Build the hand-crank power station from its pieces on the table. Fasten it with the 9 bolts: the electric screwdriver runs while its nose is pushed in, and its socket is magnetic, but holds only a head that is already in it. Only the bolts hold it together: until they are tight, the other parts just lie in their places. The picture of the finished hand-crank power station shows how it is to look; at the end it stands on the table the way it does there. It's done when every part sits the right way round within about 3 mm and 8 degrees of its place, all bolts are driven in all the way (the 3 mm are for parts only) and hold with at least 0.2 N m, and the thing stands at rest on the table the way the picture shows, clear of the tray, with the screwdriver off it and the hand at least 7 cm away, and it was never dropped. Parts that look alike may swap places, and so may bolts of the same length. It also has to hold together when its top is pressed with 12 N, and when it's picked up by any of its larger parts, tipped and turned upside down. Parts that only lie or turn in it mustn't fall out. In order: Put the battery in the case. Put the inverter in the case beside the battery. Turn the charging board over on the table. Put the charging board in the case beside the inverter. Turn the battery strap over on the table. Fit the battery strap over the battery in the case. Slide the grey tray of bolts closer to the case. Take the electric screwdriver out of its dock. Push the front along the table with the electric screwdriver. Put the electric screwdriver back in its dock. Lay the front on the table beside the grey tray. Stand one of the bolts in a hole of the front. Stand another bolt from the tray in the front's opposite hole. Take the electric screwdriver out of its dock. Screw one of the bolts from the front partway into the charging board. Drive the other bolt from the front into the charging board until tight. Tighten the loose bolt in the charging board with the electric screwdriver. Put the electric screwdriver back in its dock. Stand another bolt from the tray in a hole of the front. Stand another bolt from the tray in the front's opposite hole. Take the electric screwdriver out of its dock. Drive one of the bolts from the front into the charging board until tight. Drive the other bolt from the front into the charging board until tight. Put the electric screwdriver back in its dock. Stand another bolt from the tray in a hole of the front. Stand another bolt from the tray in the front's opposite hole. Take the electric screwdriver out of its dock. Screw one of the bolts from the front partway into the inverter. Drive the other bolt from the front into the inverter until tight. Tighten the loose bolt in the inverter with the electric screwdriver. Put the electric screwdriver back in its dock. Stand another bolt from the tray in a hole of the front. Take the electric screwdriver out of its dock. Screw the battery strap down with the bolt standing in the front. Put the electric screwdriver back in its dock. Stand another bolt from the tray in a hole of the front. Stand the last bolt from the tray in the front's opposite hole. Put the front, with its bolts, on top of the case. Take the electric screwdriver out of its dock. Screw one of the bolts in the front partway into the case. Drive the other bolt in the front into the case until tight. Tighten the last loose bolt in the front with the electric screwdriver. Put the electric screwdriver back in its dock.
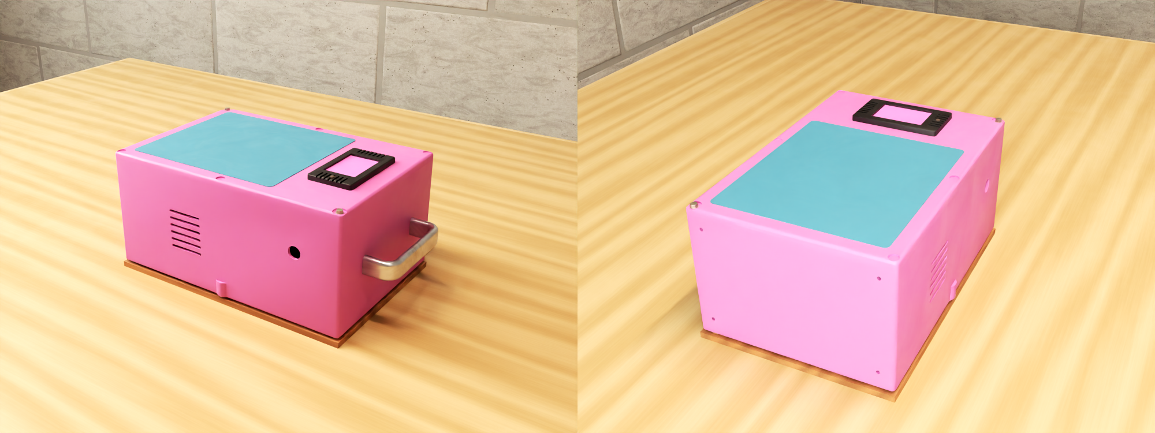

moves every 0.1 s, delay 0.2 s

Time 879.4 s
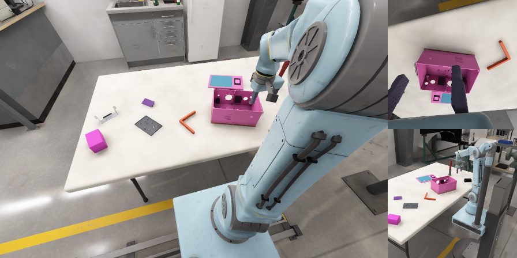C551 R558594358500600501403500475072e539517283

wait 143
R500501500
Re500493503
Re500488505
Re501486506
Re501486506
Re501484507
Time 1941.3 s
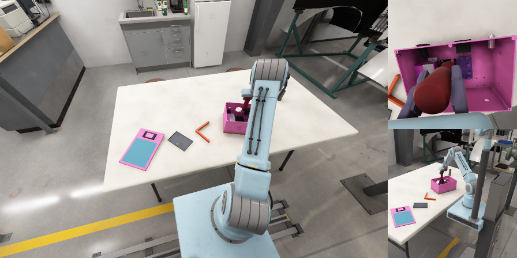C551 R591653434502591541600500497034e559563353

hold
R500499500
hold
hold
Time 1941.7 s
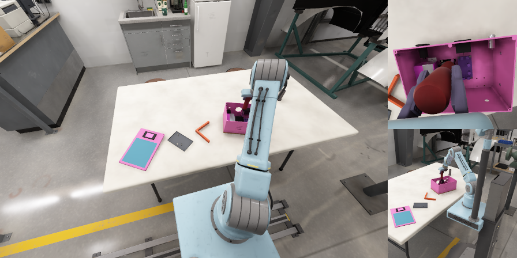C551 R592654434502591541600500497034e559563353

hold
hold
R500501499
R500502499
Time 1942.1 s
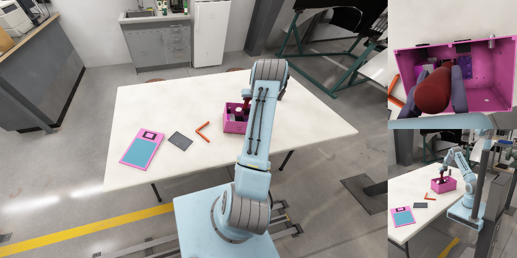C551 R592653434502591541600500497034e559563353

R500502500
R500501500
R500502500
hold
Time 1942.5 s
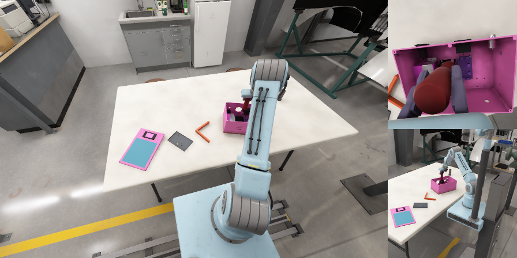C551 R592655434502591541600500497034e559564353

hold
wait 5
R500500498
R500500496
R500500496
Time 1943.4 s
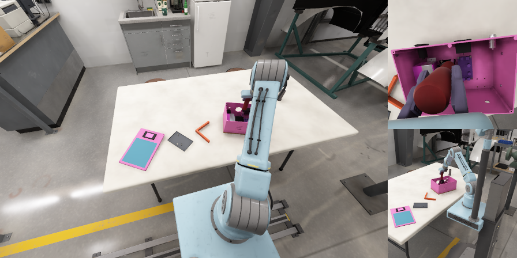C551 R592655434502591541600500497034e559564353

hold
R501500501
R501501504
R501500504
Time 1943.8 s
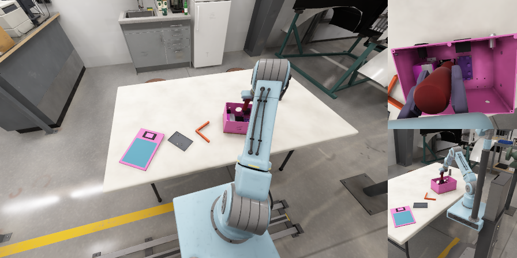C551 R592655434501591542600500497034e560563353

R500500502
R498500499
R497500496
R497500496
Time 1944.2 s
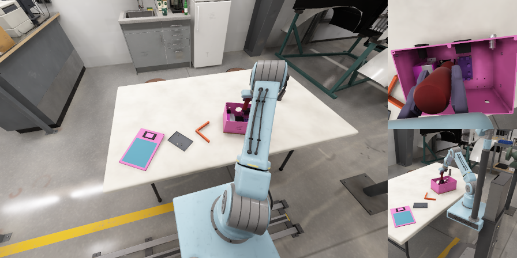C551 R592655435501591541600500497034e559564354

hold
hold
hold
hold
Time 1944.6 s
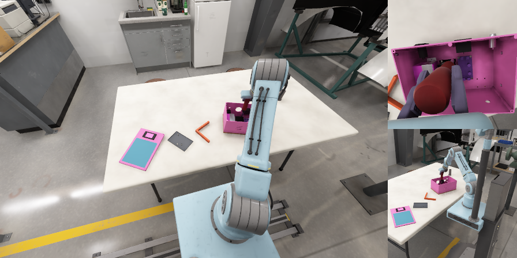C551 R591655434502591542600499497034e559563353

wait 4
R500502500
R501503501
R501504500
R501505500
R500505499
hold
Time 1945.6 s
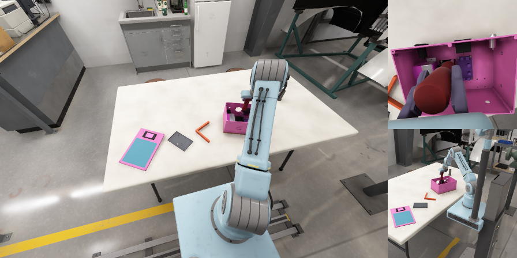C551 R592656434502591542600500497034e559564353

hold
R500504500
hold
hold
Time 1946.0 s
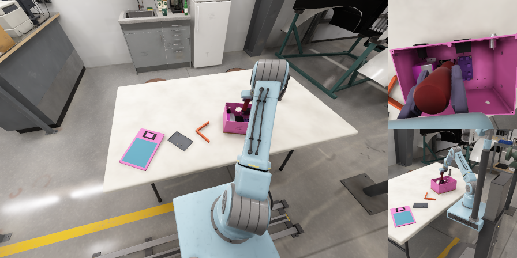C551 R592656434502591542600500497034e559564353

hold
R500504500
hold
R500505500
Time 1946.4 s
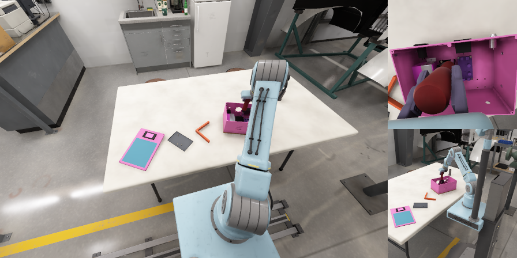C551 R592656434501591541600500497034e559564353

hold
R500504500
R500501500
R500499500
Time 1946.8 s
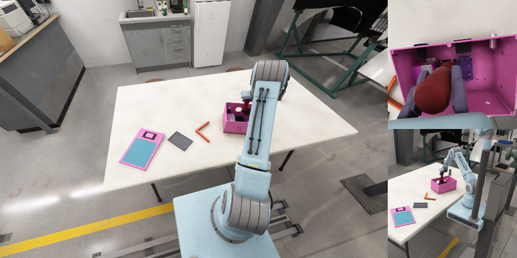C551 R592656434501591541600500497034e560564354

R500499500
R500499500
hold
hold
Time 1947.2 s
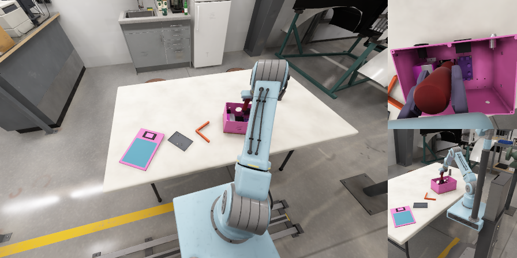C551 R592655434501591541600500497034e559564353

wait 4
R500500500
R500501500
R500502499
R501503499
R501504499
R500504500
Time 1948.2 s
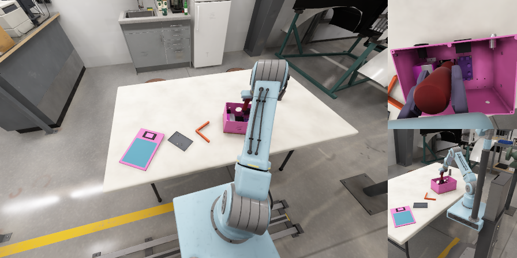C551 R592656434501591541600500497034e559564353

hold
R500504499
R500504499
hold
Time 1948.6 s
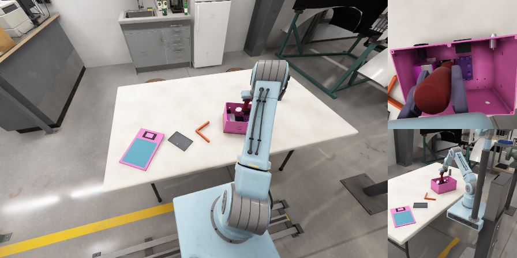C551 R592656434501591541600500497034e560564353

R499504500
hold
hold
hold
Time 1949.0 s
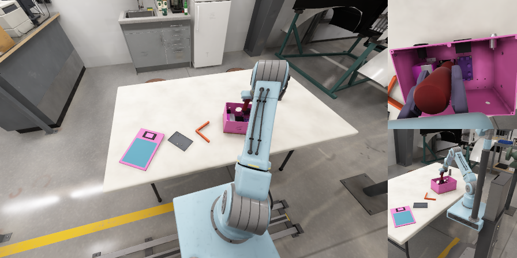C551 R592656434501591541600500497034e560564353

R500504500
hold
hold
hold
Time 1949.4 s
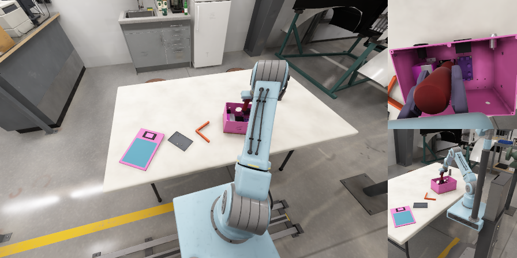C551 R592656434501591541600500497034e560564354

R500504500
hold
hold
hold
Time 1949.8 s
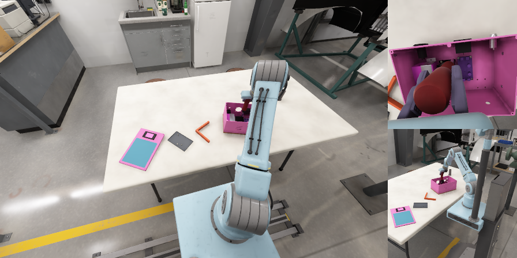C551 R592656434501591541600500497034e560564354

hold
R500504499
hold
R499504500
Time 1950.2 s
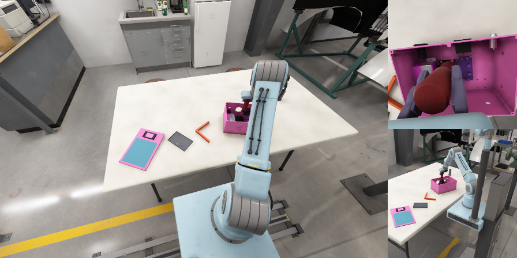C551 R592657434501591541600500497034e560564354

hold
hold
R500504500
hold
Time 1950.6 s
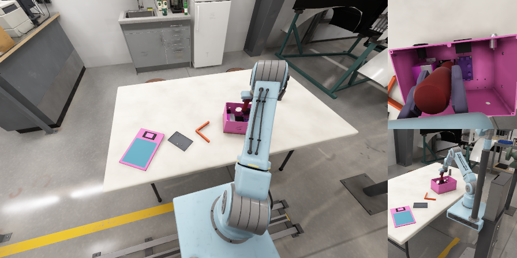C551 R592657434502591541600500497034e559564354

hold
R500505500
hold
hold
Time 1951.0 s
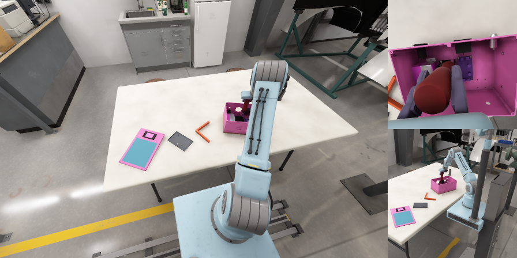C551 R592657434501591541600500497034e560565354

hold
hold
hold
hold
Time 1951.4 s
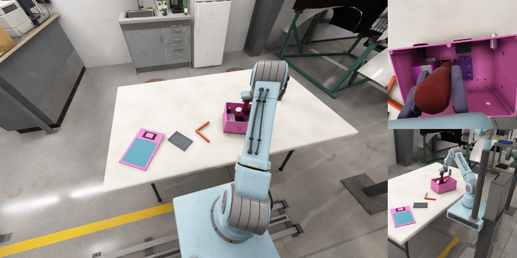C551 R592657434501591541600500497034e560565354

hold
hold
hold
R500505500
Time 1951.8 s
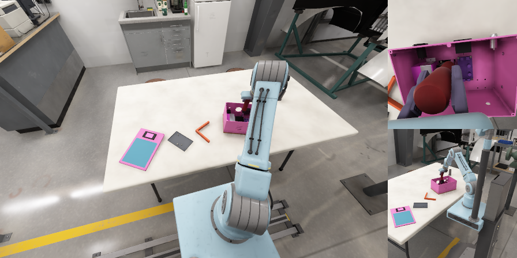C551 R592657434501591541600500497034e560565354

hold
hold
hold
hold
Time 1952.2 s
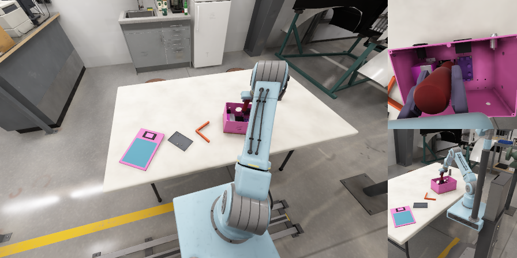C551 R592657434501591541600500497034e560565354

R500505500
hold
hold
hold
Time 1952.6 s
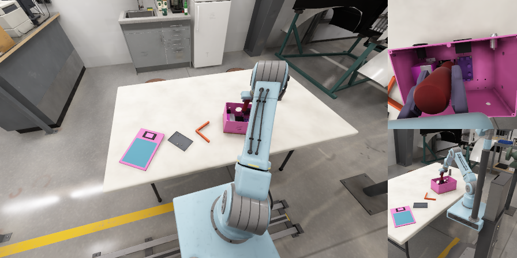C551 R592657434501591541600500497034e560565354

hold
hold
hold
hold
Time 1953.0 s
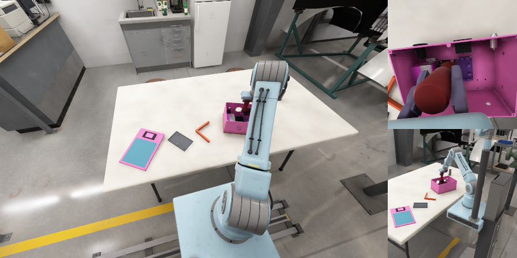C551 R592657434501591541600500497034e560565354

hold
hold
hold
R500504500
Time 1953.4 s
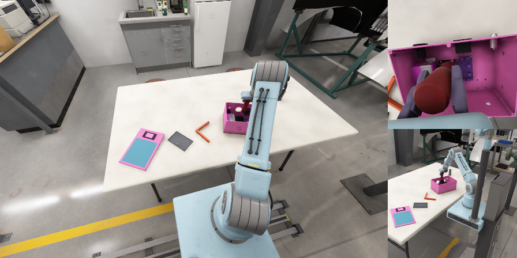C551 R592657434501591541600500497034e560565354

R499502500
R499500500
R499499500
R500499500
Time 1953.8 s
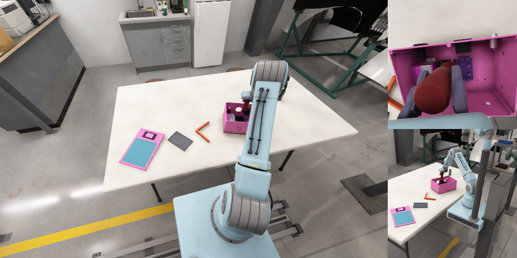C551 R592657434501591541600500497034e559564354

R500499500
R500498500
R500497500
R500495500
